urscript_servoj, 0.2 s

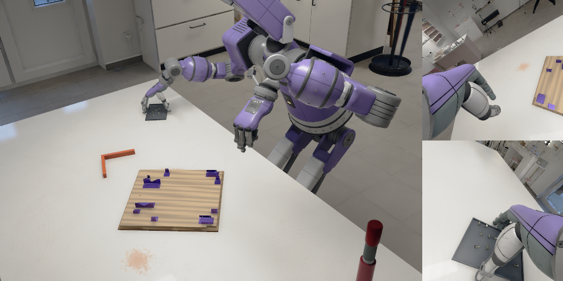R joints 8 43 37 112 39 -75 31, 379 -516 20, 1 11 -99, 78 -62 -6, 96, tips 15 -12 123, 21 105 124, 4 102 126, -12 104 122. L joints 152 78 -92 120 79 -90 55, 471 331 319, 0 0 -100, -97 -25 0, 5, tips 15 -32 124, 15 -62 125, 7 -44 74, -10 -41 66. Torso joints 356. Base. Camera 1039 1140 983, -41 -73 -55, -85 52 -6
servoj([0.1319, 0.7489, 0.6394, 1.9514, 0.6787, -1.3048, 0.5376]) # right
rq_move(0) # right
set_thumb([0.015, -0.012, 0.123]) # right
set_index([0.021, 0.105, 0.124]) # right
set_middle([0.004, 0.102, 0.126]) # right
set_ring([-0.012, 0.104, 0.122]) # right
servoj([2.6502, 1.3600, -1.6098, 2.1001, 1.3707, -1.5663, 0.9583]) # left
rq_move(241) # left
set_thumb([0.015, -0.032, 0.124]) # left
set_index([0.015, -0.062, 0.125]) # left
set_middle([0.007, -0.044, 0.074]) # left
set_ring([-0.010, -0.041, 0.066]) # left
set_torso([0.356])
set_base([0.000, 0.000, 0.0000])

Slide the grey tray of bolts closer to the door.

servoj([0.1474, 0.7827, 0.6579, 1.9542, 0.7168, -1.3574, 0.5464]) # right
set_index([0.021, 0.106, 0.124]) # right
set_middle([0.004, 0.098, 0.128]) # right
set_ring([-0.012, 0.106, 0.122]) # right
servoj([2.6506, 1.3614, -1.6094, 2.1006, 1.3710, -1.5663, 0.9574]) # left
set_base([0.000, 0.000, -0.0001])
